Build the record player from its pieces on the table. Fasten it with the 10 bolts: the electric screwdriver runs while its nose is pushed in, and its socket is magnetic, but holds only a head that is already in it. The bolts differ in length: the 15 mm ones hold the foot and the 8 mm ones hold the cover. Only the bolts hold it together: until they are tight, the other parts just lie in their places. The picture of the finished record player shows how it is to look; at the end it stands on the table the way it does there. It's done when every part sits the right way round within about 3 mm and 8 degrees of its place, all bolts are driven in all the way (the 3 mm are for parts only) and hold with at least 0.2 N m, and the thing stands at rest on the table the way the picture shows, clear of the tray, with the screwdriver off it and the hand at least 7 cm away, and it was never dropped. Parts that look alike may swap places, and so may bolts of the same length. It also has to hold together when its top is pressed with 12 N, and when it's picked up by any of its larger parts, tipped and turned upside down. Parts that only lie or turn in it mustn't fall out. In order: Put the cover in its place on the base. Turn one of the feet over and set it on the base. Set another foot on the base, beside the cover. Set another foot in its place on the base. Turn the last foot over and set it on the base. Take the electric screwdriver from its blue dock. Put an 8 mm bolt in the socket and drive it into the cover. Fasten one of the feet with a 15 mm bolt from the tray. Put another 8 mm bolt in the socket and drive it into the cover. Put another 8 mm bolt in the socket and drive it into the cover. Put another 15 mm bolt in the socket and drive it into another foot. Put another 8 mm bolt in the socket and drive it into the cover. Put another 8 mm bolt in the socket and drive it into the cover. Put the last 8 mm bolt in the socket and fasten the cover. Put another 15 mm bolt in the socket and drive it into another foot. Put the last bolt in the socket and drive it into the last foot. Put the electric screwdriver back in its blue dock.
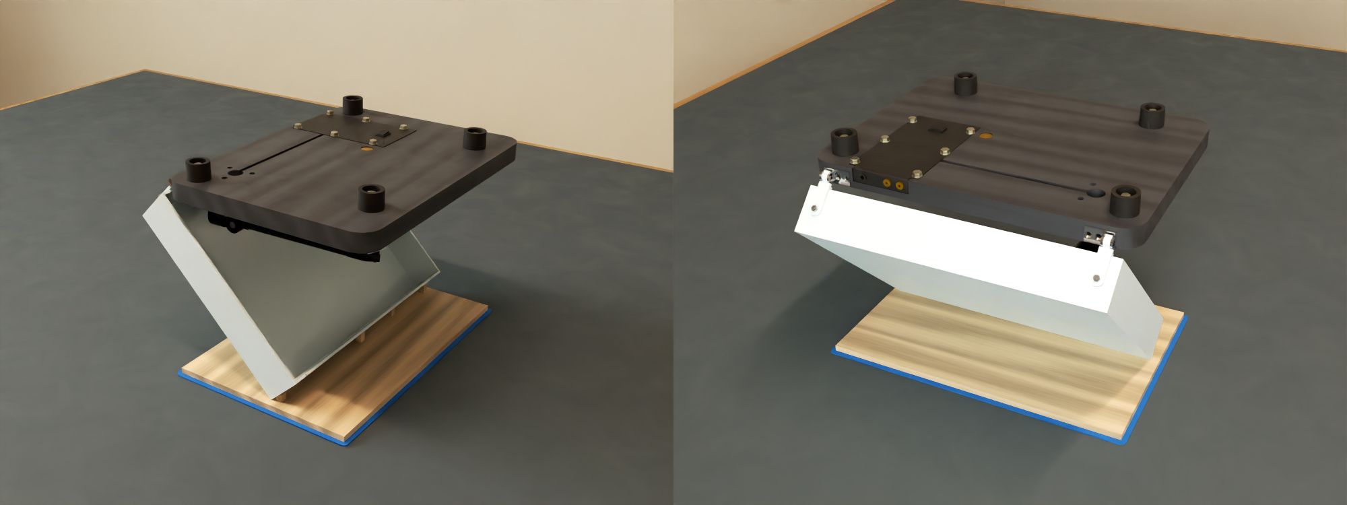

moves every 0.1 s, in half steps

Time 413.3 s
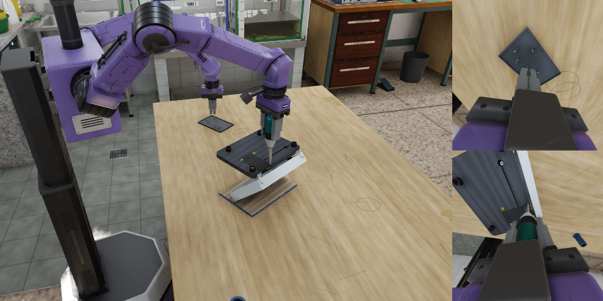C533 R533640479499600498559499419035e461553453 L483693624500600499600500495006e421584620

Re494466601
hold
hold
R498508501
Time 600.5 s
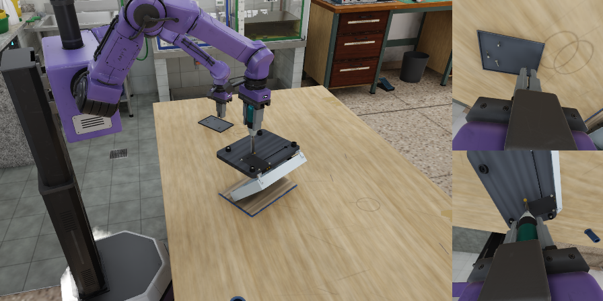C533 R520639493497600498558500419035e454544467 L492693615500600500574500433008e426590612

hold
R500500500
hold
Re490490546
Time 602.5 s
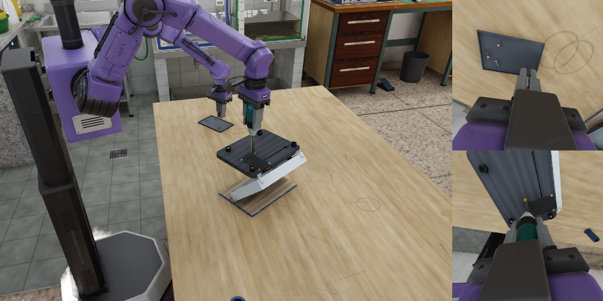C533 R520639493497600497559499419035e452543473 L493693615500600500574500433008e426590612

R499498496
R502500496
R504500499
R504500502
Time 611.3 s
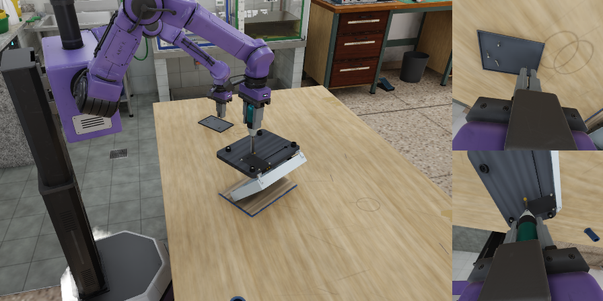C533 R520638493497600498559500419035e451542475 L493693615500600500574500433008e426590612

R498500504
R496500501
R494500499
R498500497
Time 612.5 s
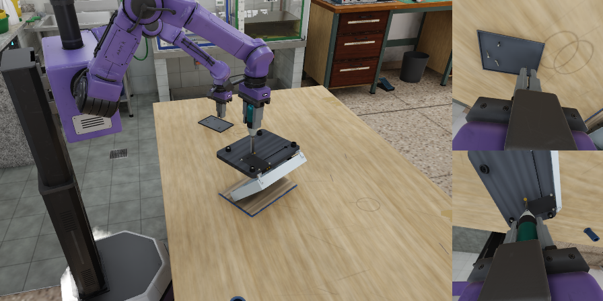C533 R520638494497600497558499419035e451542475 L492693615500600500574500433008e426590612

R493500497
R497502495
R498500494
R501500494
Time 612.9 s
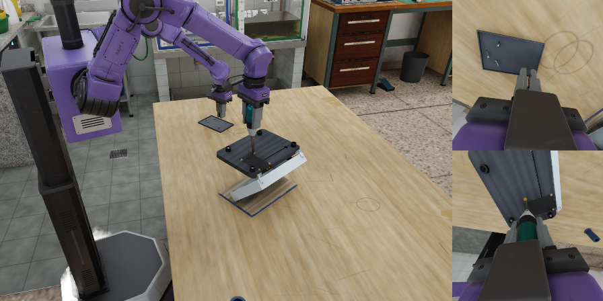C533 R519638493497600498558500419035e450542475 L492693615500600500574500433008e426590612

R506500498
R507500503
R505500507
R502500506
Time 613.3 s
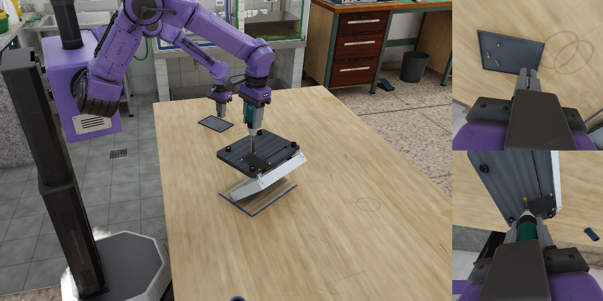C533 R520638493496600498559500419035e452542475 L492693615500600500574500433008e426590612

R499502503
R497500499
hold
R498502497
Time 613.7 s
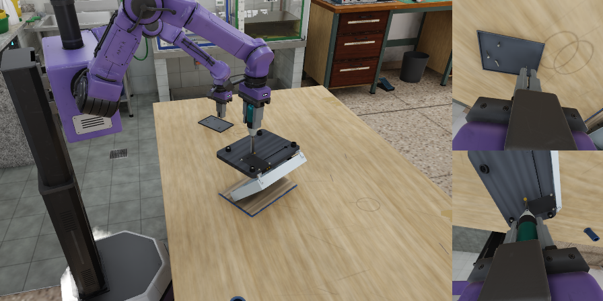C533 R520638493497600497559500419035e451542475 L493693615500600500574500433008e426590612

R499500498
R498502501
R498500501
R500500500e498500511
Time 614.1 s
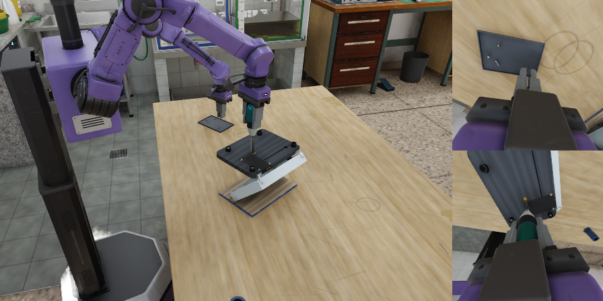C533 R520638493497600497559499419035e451542475 L493693615500600500574500433008e426590612

hold
hold
R500500500
hold
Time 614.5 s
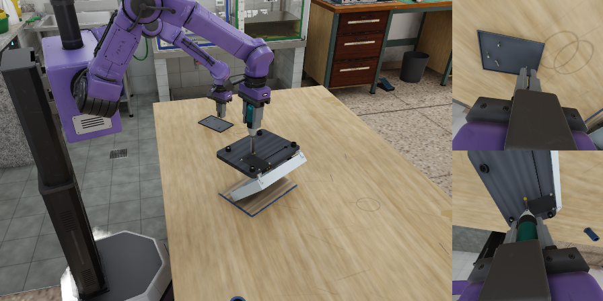C533 R520638493497600497559500419035e451542476 L493693615500600500574500433008e426590612

hold
hold
R500502500
hold
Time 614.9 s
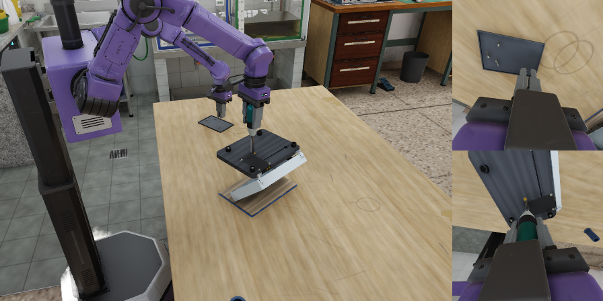C533 R520638493497600497558500419035e451542476 L492693615500600500574500433008e426590612

hold
hold
hold
R500502500
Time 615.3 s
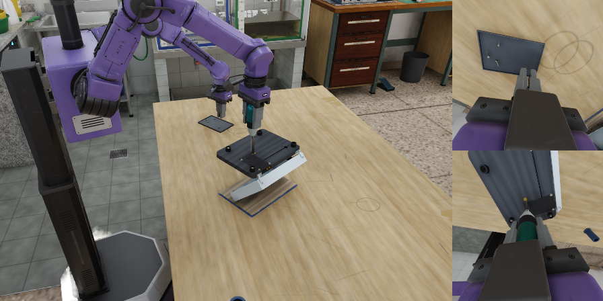C533 R520638493497600498559500419035e451542476 L492693615500600500574500433008e426590612

hold
R499502503
R497504502
R494502499
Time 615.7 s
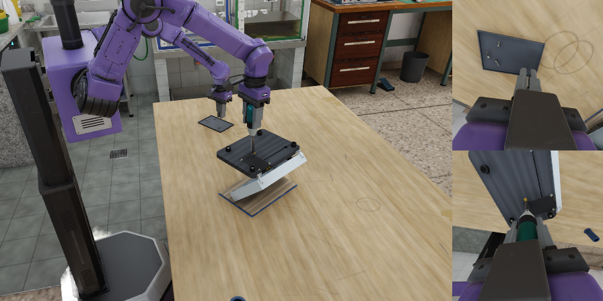C533 R520638494498600498558499419035e451542476 L492693615500600500574500433008e426590612

R496502498
R497502495
R501502494
hold
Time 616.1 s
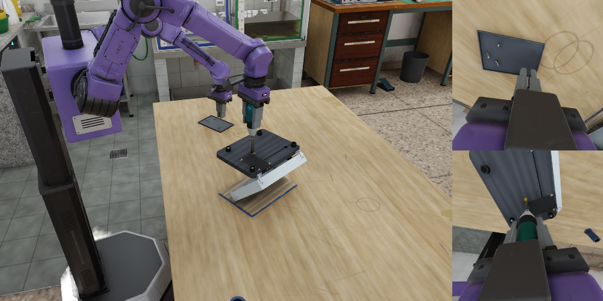C533 R520638493498600498558500419035e450542476 L492693615500600500574500433008e426590612

R503504498
R503504501
R501502502
R498502504
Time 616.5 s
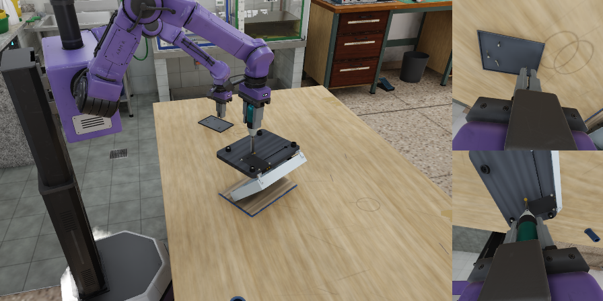C533 R520638494497600498559500419035e451542476 L492693615500600500574500433008e426590612

R496502501
R494504499
R494502495
R497502492
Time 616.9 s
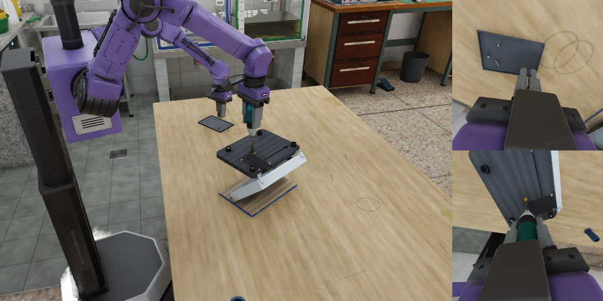C533 R520638494498600498558499419035e450542476 L493693615500600500574500433008e426590612

R500502493
R503504493
R505504497
R506504501
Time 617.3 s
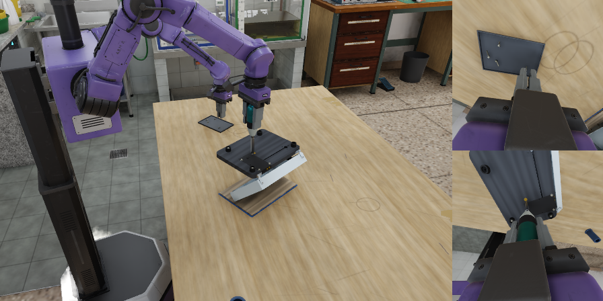C533 R520638493497600499559501419035e451542475 L492693615500600500574500433008e426590612

R501502504
R498504504
R492504503
R492502498
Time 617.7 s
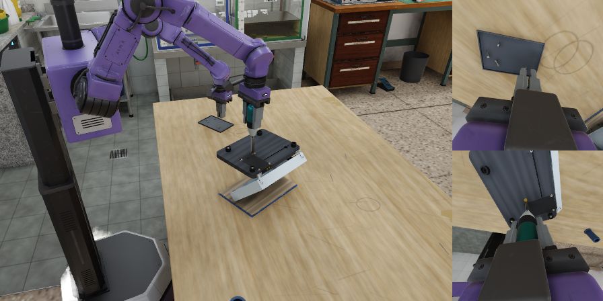C533 R520638494498600497558499419035e451542476 L493693615500600500574500433008e426590612

R493502497
R499502496
hold
hold
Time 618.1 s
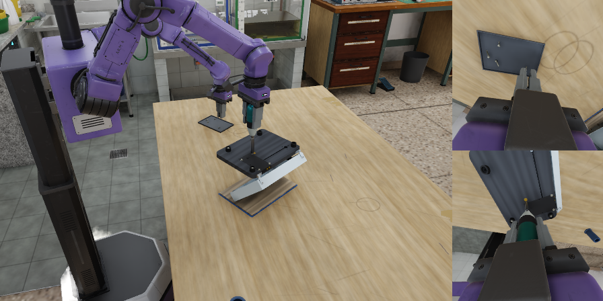C533 R520638494498600498558500419035e450542476 L493693615500600500574500433008e426590612

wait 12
R498502497
R498500497
hold
R496500498
hold
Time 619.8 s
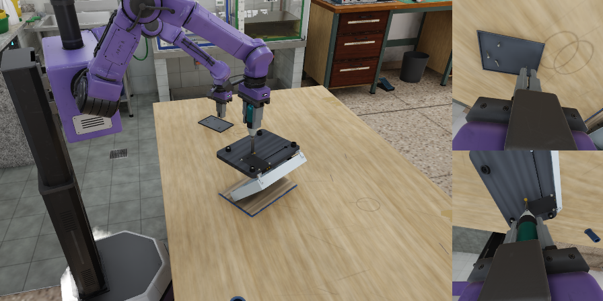C533 R520638494498600498558500419035e450542476 L493693615500600500574500433008e426590612

R495500496
R495500493
hold
R498500494
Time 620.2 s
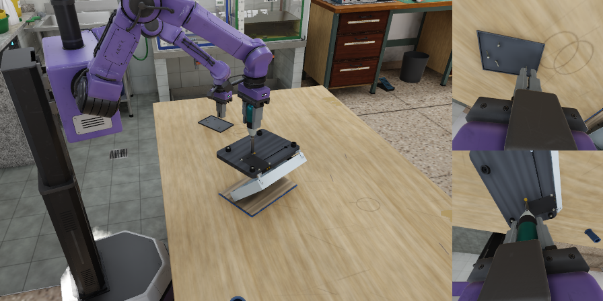C533 R520638493498600499558500419035e450542476 L493693615500600500574500433008e426590612

R501500494
R502500499
R501500502
R501500504
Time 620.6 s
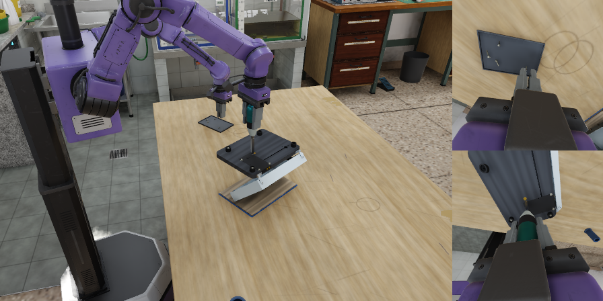C533 R520638493497600498558500419035e451542476 L492693615500600500574500433008e426590612

R498500504
R494500502
R494500499
R495500496
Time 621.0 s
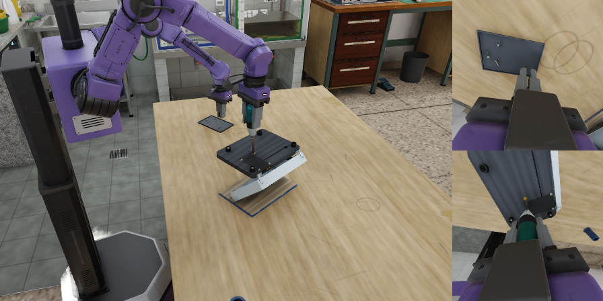C533 R519638493498600497558499419035e450542476 L493693615500600500574500433008e426590612

R498500494
R501500494
R505500497
R506500501
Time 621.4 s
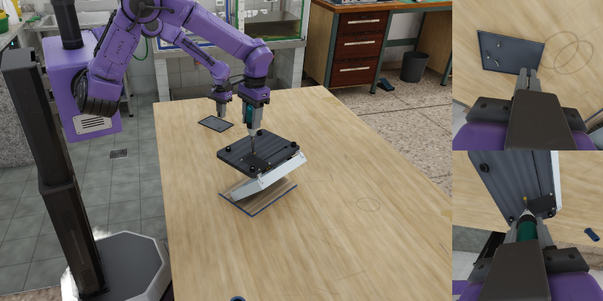C533 R519638493497600498559500419035e450542476 L493693615500600500574500433008e426590612

R503500505
R503500508
R497500507
R495502503
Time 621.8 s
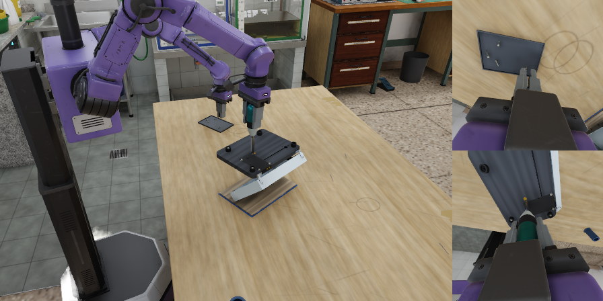C533 R520638493497600497559500419035e451542476 L493693615500600500574500433008e426590612

R492500498
R494500495
R497498492
R500500493
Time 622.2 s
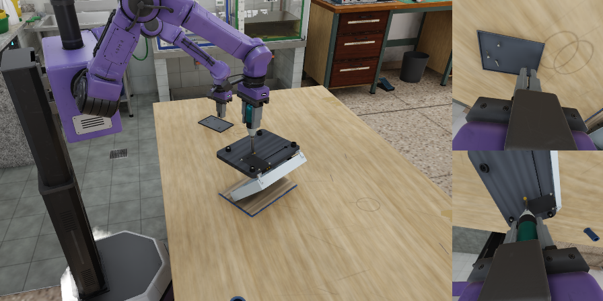C533 R519638493498600497558499419035e450541476 L493693615500600500574500433008e426590612

R502500499
R501500502
hold
R501500502
